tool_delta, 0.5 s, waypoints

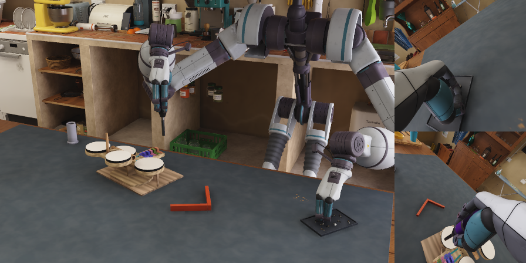R -120 507 1539, 0 100 1, -11 1 -99, 26, tips 22 34 153, 33 80 154, 9 80 154. L 397 786 1244, -4 100 -1, 44 3 90, 0, tips 24 -50 133, 28 -66 135, 8 -54 87. Base. Camera 1547, 0 37 93, 100 0 0

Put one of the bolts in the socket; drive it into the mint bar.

R500500499500500500485t502524493i498489497m500489496 L499500495500500500500t500500501i500500500m500500498 B500500500
